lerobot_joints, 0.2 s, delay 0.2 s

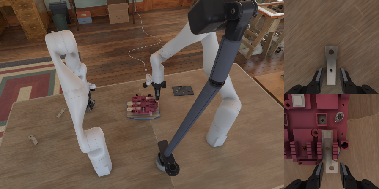R joints 39 35 7 105 -5 41 46, 426 -85 84, 0 -1 -100, 97 -24 1, 34. L joints -8 41 -3 106 6 35 41, 496 385 31, -3 2 -100, -64 -77 0, 34. Camera -408 223 989, 68 -17 -71, -25 -97 -1
{"right_j1.pos": 38.6, "right_j2.pos": 34.5, "right_j3.pos": 6.5, "right_j4.pos": 105.4, "right_j5.pos": -4.8, "right_j6.pos": 40.6, "right_j7.pos": 46.5, "right_grip.pos": 40, "left_j1.pos": -8.3, "left_j2.pos": 41.2, "left_j3.pos": -2.9, "left_j4.pos": 105.8, "left_j5.pos": 5.8, "left_j6.pos": 34.7, "left_j7.pos": 41.2, "left_grip.pos": 40}

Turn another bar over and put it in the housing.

{"right_j1.pos": 38.6, "right_j2.pos": 34.5, "right_j3.pos": 6.5, "right_j4.pos": 105.4, "right_j5.pos": -4.8, "right_j6.pos": 40.6, "right_j7.pos": 46.5, "right_grip.pos": 40, "left_j1.pos": -8.3, "left_j2.pos": 42.0, "left_j3.pos": -2.8, "left_j4.pos": 106.0, "left_j5.pos": 5.9, "left_j6.pos": 33.7, "left_j7.pos": 41.2, "left_grip.pos": 40}
